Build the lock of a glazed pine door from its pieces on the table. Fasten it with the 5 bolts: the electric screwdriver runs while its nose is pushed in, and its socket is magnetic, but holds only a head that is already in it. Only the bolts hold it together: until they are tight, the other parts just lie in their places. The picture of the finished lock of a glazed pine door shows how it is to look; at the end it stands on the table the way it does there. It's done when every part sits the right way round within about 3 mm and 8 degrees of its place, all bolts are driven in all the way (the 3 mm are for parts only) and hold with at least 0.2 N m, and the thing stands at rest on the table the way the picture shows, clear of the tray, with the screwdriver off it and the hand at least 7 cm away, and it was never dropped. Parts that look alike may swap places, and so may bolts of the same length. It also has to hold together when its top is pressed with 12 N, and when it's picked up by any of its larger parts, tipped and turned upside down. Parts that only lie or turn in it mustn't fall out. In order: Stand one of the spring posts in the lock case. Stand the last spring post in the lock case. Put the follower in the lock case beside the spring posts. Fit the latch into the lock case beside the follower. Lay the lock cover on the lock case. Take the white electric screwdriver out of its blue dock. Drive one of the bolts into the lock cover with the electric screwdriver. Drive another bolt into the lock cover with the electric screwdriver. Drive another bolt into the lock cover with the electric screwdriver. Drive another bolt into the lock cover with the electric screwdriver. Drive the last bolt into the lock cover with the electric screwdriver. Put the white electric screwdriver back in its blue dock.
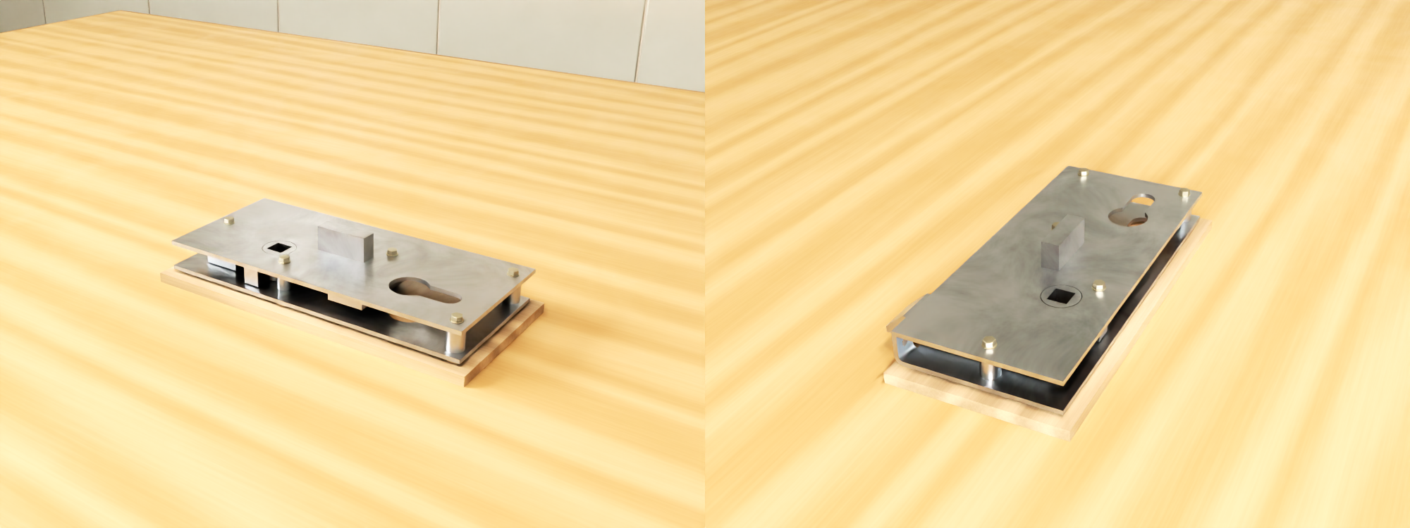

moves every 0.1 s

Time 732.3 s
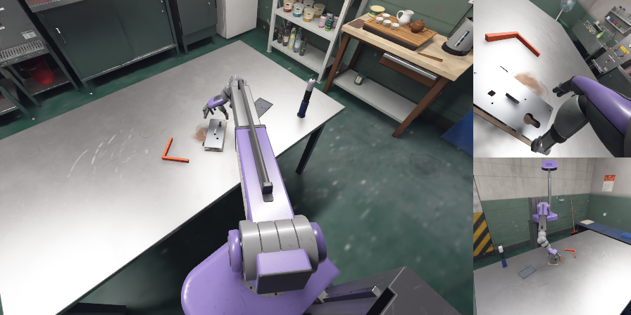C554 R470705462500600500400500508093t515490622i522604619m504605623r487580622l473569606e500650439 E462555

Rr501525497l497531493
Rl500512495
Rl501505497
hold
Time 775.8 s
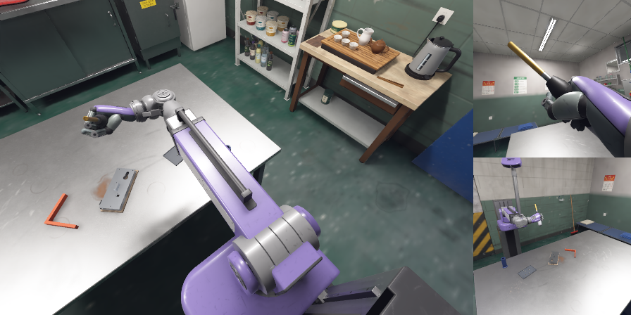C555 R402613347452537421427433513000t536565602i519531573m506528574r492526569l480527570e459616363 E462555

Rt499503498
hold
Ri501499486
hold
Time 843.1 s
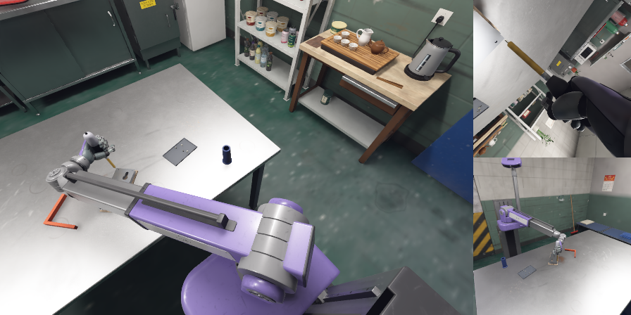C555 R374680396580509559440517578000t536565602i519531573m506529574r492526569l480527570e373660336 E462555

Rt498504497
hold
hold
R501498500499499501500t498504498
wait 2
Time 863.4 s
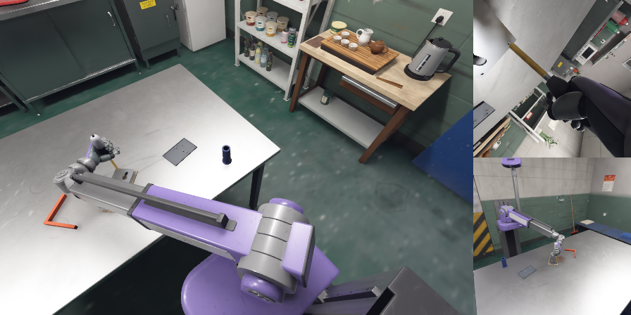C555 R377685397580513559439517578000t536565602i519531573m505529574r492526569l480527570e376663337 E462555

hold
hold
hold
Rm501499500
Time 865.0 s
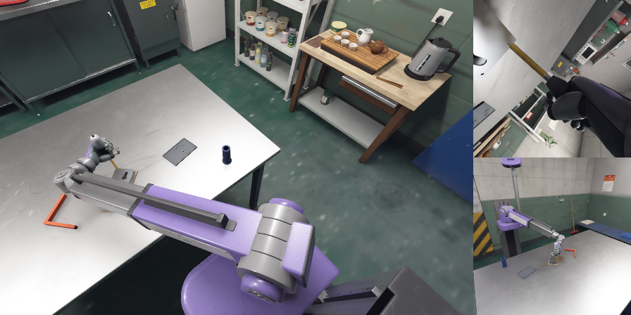C555 R376685397580513559440517578000t536565601i519531573m505529574r492526569l480527570e376663337 E462555

hold
hold
Rm500501499
hold
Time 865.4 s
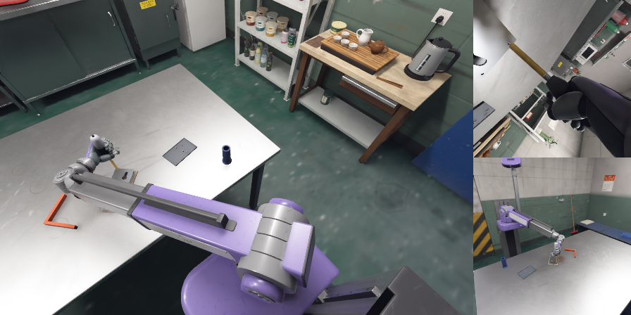C555 R376685397580513559440517578000t536565601i519531573m505529574r492526569l480527570e376663337 E462555

hold
Rr500503483
hold
hold
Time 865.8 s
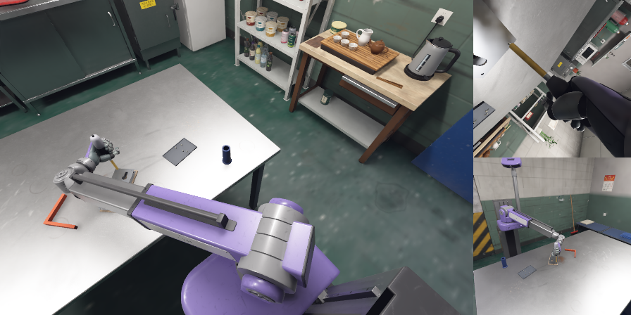C555 R376685397580513559440517578000t536565601i519531573m505529574r492526569l480527570e376663337 E462555

Rm501500500r499502483
hold
Rm500499500
hold
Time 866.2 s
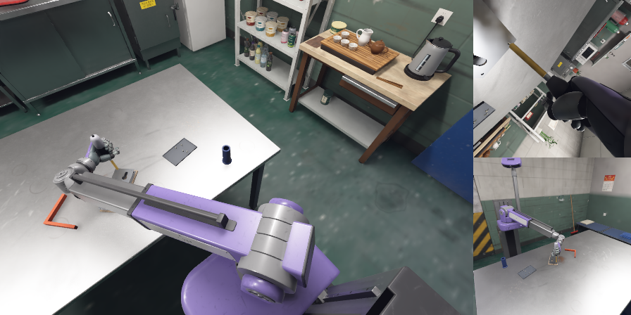C555 R376685397580513559440517578000t536565601i519531574m506529574r491526569l480527570e376663337 E462555

hold
hold
Rr500503483
hold
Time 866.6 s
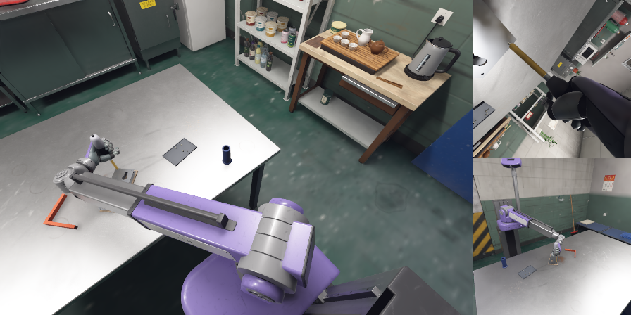C555 R376685397580513559440517578000t536565601i519531573m505529574r491526569l480527570e376663337 E462555

hold
R502503500
R502502500
R502500500m500500499r501503483
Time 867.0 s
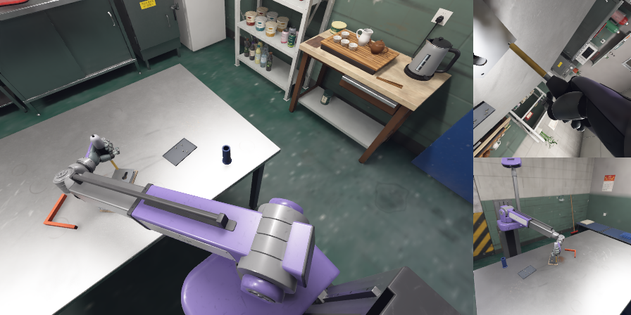C555 R376685397580513559440517578000t536565601i519531574m505529574r491526569l480527570e376663337 E462555

R501498500l502500479
R501497500
R500497499
R501497499
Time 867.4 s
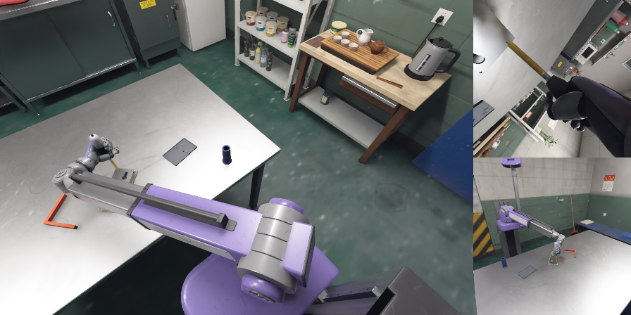C555 R376684397580512559440517578000t536565601i519531574m505529574r492526569l480527570e376662336 E462555

R501497499l503500479
hold
Rr499502483
Rm500501499
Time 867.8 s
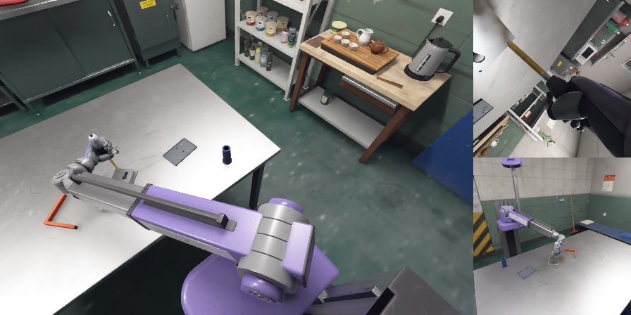C555 R377683396580510559440517578000t536565601i519531573m505529574r492526569l480527570e376662336 E462555

hold
hold
R501498500500500500500
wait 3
Rm500499500
hold
R502500500
R503502500
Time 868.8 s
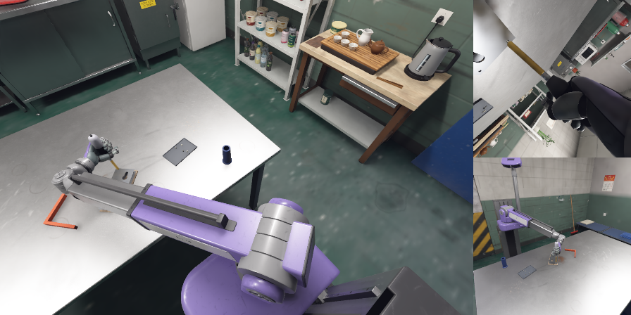C555 R377683396580510559440517578000t536565601i519531573m505529574r492526569l480527570e376662336 E462555

R503503501
R503504501
Rr500503483
hold
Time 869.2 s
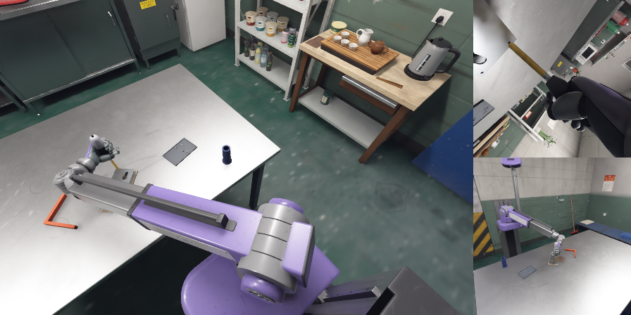C555 R377684396580511559440517578000t536565601i519531573m505529574r492526569l480527570e376663336 E462555

hold
Rt498505498
R501502501
R502503501
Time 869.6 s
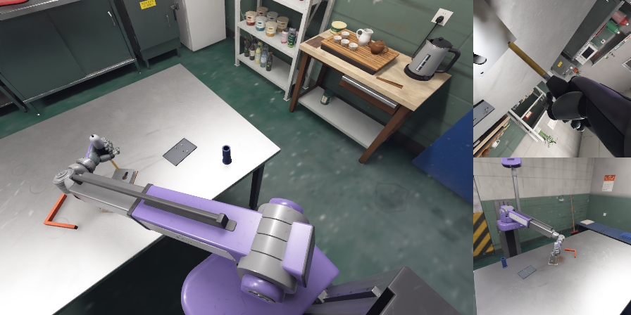C555 R377684397580511559440517578000t536565602i519531573m505529574r492526569l480527570e376663336 E462555

hold
hold
Rm500501500
Rl502500479
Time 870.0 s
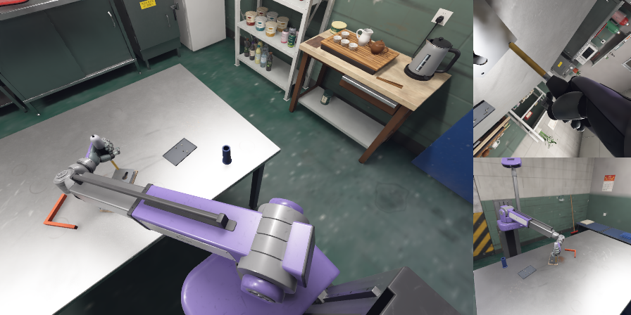C555 R377685397580512559440517578000t536565602i519531573m505529574r492526569l480527570e376663337 E462555

hold
R501502501t499505496
R502503501
hold
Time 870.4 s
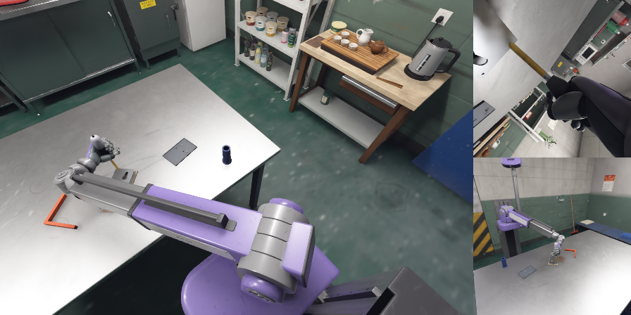C555 R377685397580512559440517578000t536566601i519531573m505529574r492526569l480527570e376663337 E462555

R502502500t498505497m501499499
Rl503500479
hold
R502503501m500500499
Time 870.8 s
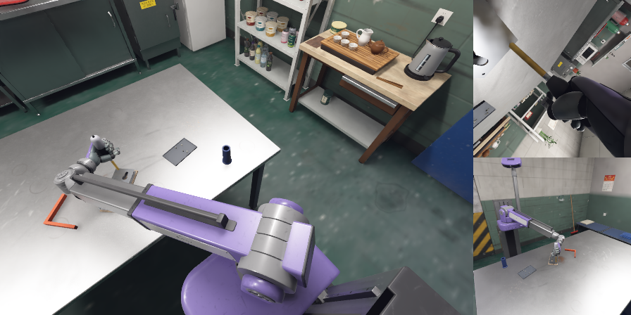C555 R377685397580512559440517578000t536566601i519531573m506529574r492526569l480527570e376663337 E462555

Rt498504498
hold
hold
Rm499500500
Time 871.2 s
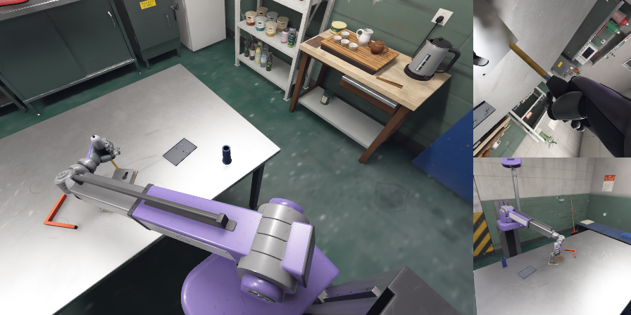C555 R377685397580512559440517578000t536566601i519531573m506529574r492526569l480527570e376663337 E462555

hold
hold
R502503501
hold
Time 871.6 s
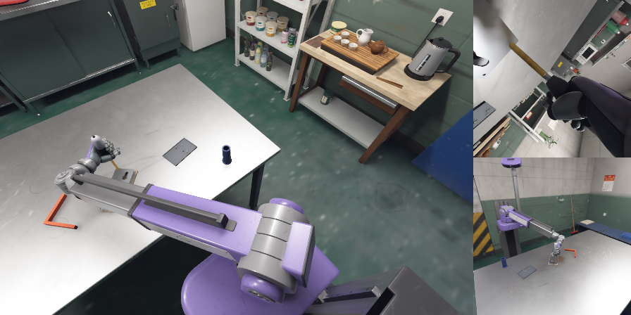C555 R377686397580512559440517578000t536566601i519531573m505529574r492526569l480527570e376663337 E462555

hold
hold
hold
Rr501502483
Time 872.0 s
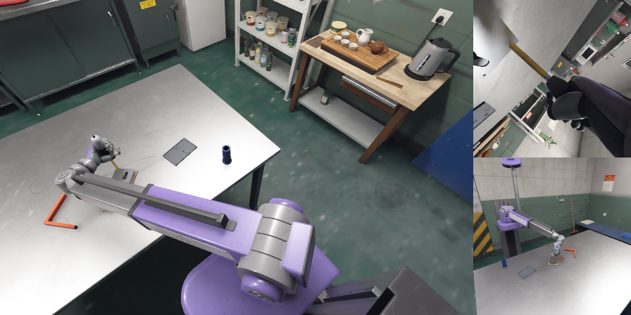C555 R377686397579512559439517578000t536565602i519531573m505529574r492526569l480527570e377664337 E462555

R502502501501500498500
R502503501m501500499
hold
hold
Rr500502483
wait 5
Rm499499499
hold
hold
Rr499502483
hold
Rl502500479
hold
Rm501500500
Rr500502483
R501501500
R500500500502499497500m500501500l503500479
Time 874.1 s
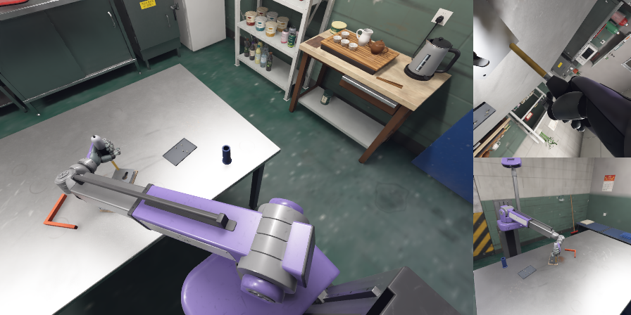C555 R377686397579513560439517578000t536565602i519532573m506528574r491526569l480527570e377663337 E462555

R499499500502498497500
R499498500501497498500i502498491r501502483
R499496500501497498500
R498495500501497499500
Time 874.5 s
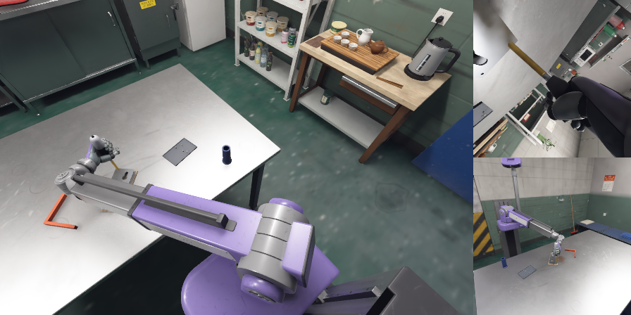C555 R376685397578511562437517576000t536565602i519531574m506529574r492526569l480527570e377663336 E462555

R498493500
R498490500
R498487500i501499491
R498488500l503500479
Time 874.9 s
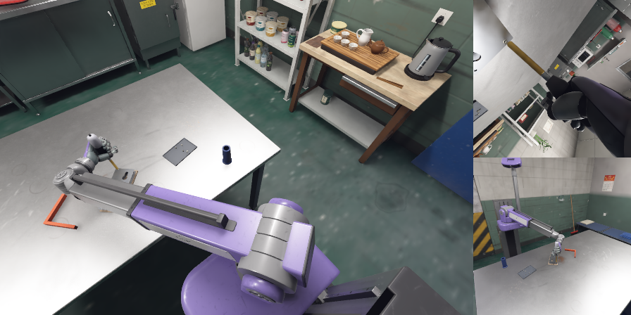C555 R375682397577509563436517575000t536565602i520531574m506529574r492526569l480527570e377661335 E462555

R499491500i500499491m500499499r500502483
hold
hold
R501498500r499502483
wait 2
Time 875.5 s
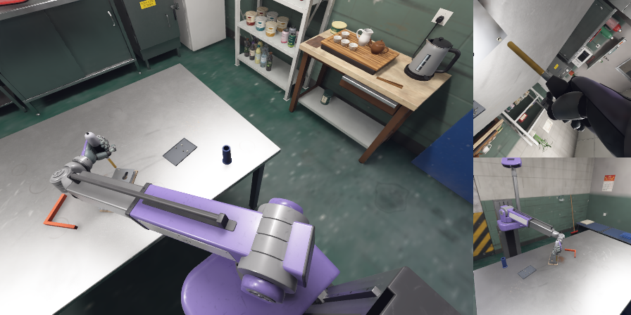C555 R375680397577509563436517575000t536565602i519531574m506529574r492526569l480527570e377660335 E462555

Rl502500479
hold
Rt498505497m499500499
hold
hold
hold
hold
Rm501500499
Rr500502482
Rl503500479
hold
hold
Rm500501500
hold
hold
hold
hold
Rm500500499
hold
Rm500499499
hold
hold
hold
hold
Rr501502483
hold
Rt499506497
Rl502500479
hold
Rr500502482
Rm499500500
hold
Rt498505497r499502483
hold
hold
Rm501500500l503500479
hold
hold
hold
hold
Rm500500499
hold
hold
Rt497505497
hold
hold
Rr500502482
hold
Rl502500479
hold
hold
hold
Rt498504497
hold
hold
hold
Rl503500479
hold
hold
Rt499504498
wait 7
Ri501499490
hold
Rr501503483
hold
Rm499500499
Rr500502483
hold
hold
hold
Rm501500500
Rr499502483
Ri501499491
Rl502500480
hold
hold
hold
hold
Rt498505498
hold
hold
hold
Rr500502483
hold
hold
Rl503500479
hold
Ri500499491
hold
Rt497505496
hold
Rm499499499
R502498501499500501500
R506497502498502502500
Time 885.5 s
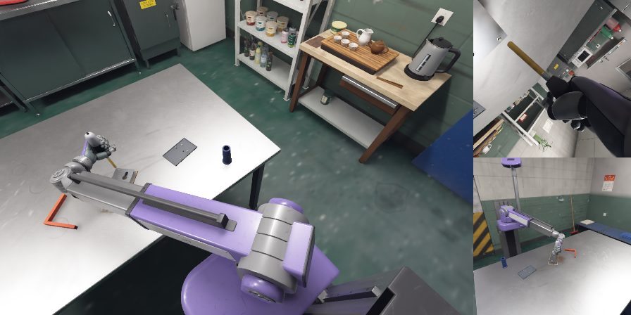C555 R375680397577510563436517575000t535566601i519531573m505528574r492526569l480527570e377660335 E462555

R511496505497505503500m500500499
R518494507496509505500i501499491
R523494509495512507500t499504498
R529494510493515509500
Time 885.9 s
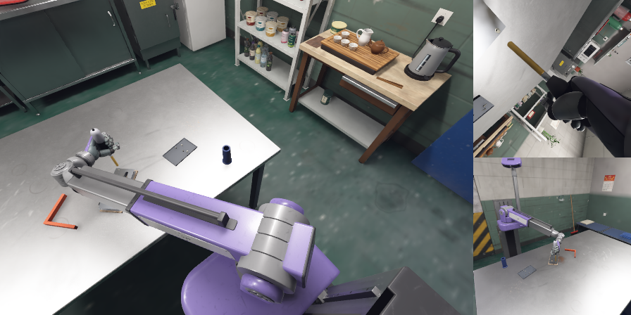C555 R380679399582516555443518580000t535566601i519531573m505528574r492526569l480527570e378656340 E462555

R531495510493517510500m501500500
R531496509493518511500t498504498
R530498507494519511500l502500480
R528501506494519511500
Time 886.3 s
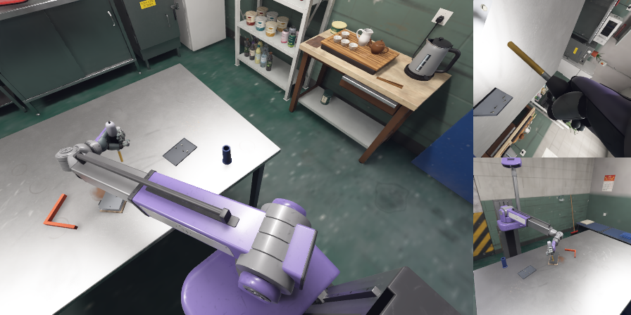C555 R391679401589531534459519589000t536566601i519531573m506529574r492526569l480527570e381649349 E462555

R527502506495519511500
R525503506496519512500
R525504504497519512500m500501499
R524505502497519512500
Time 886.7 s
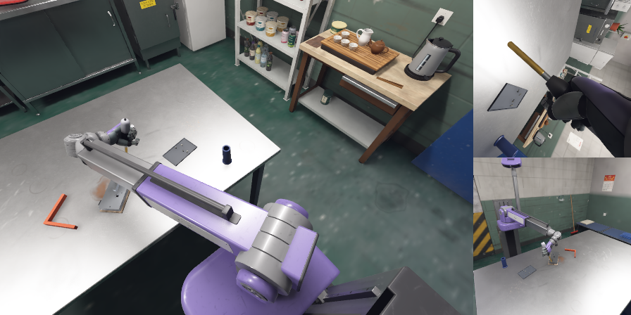C555 R401681402589544510480519596000t536566601i519531574m506529574r492526569l480527570e385645358 E462555

R524505501498519512500
R524504501499519512500
R524504500500519512500
R522504500500519512500
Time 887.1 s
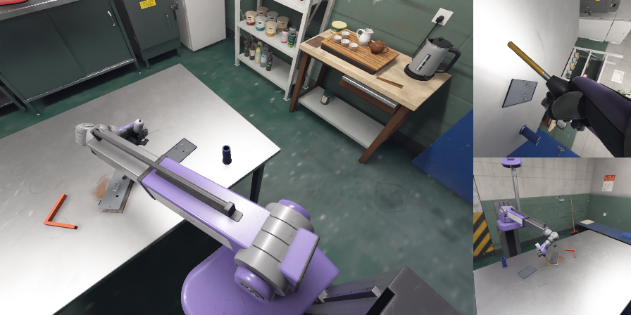C555 R409684402581557488501519598000t536566601i519531573m506529574r492526569l480527570e391643366 E462555

R521505499500519512500i501499491l503500479
R521506498501519511500
R522506496502519511500
R523505495503519511500m499499500
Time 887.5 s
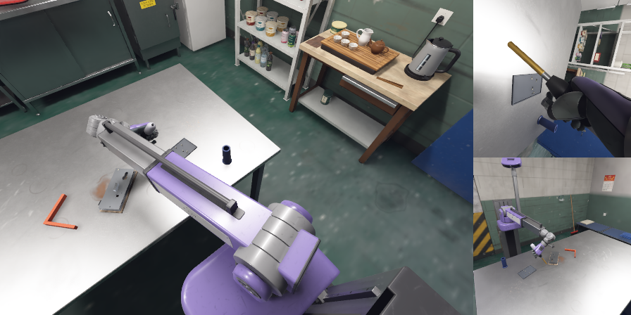C555 R416687400567568471522520596000t536566601i519531573m506529574r492526569l480527570e399641372 E462555

R524505495504519511500
R524506494504519510500
R524507493504519510500
R524508492505519510500t499504498
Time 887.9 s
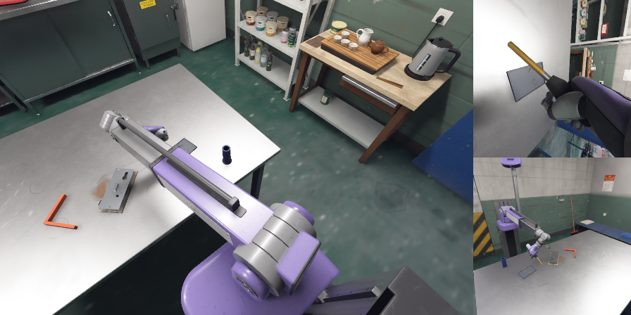C555 R424691398549577460543519588000t536566601i519531574m505528574r492526569l480527570e409640375 E462555

R523510491506519509500m501500500
R522511490506519508500
R522511488506519508500
R522512487507519507500
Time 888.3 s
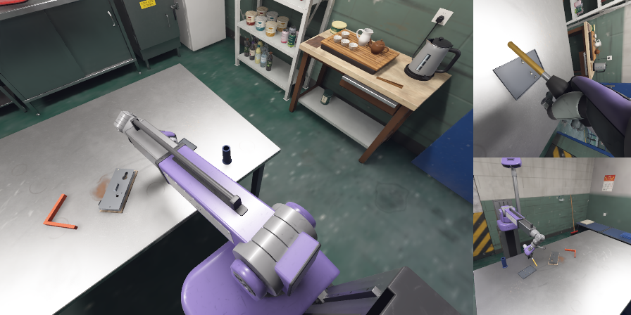C555 R431696394530585456562518577000t536565602i519531573m506528574r492526569l480527570e420641375 E462555

R523513486507519507500
R524516486507519506500
R524516485507519506500
R523515484507517504500m500501499
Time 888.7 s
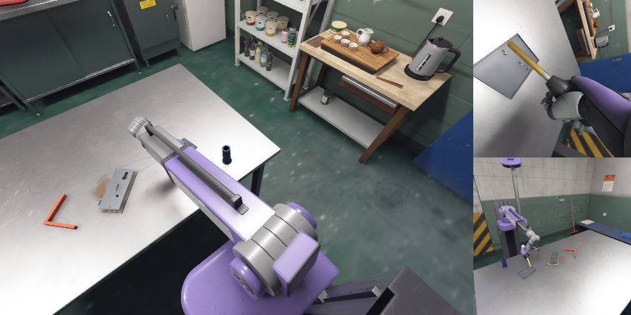C555 R439702389512590459577518561000t536565602i519531574m506528574r492526569l480527570e431645371 E462555

R519512484506514503500
R514508487504510502500r501502483
R509504492502507502500
R505501497501503501500t498504498
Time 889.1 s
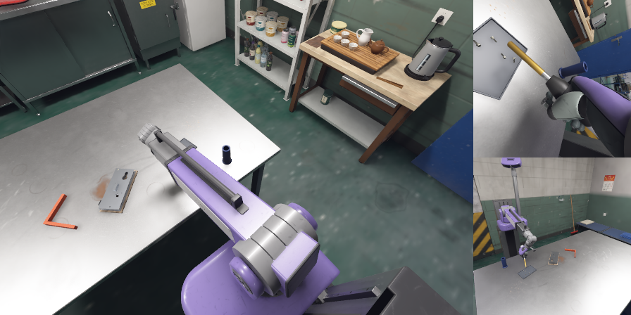C555 R444706384503593463585517549000t536565602i519531573m506529574r492526569l480527570e438647367 E462555

Rl502500480
R501499500r500502483
hold
Rm499499500
R501498500501500499500
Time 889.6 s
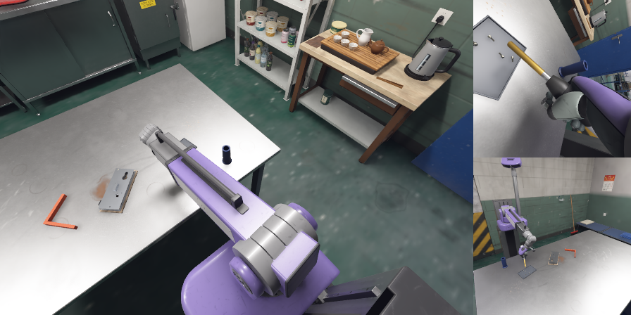C555 R444707384503593463586517549000t536565602i519531573m506529574r492526569l480527570e438648367 E462555

hold
Rr499502483
hold
Rm501500499
hold
hold
Rl503500479
hold
hold
hold
Rr500502483
Rm500501500
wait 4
Rt497505497m500500499
hold
hold
Rm500499499
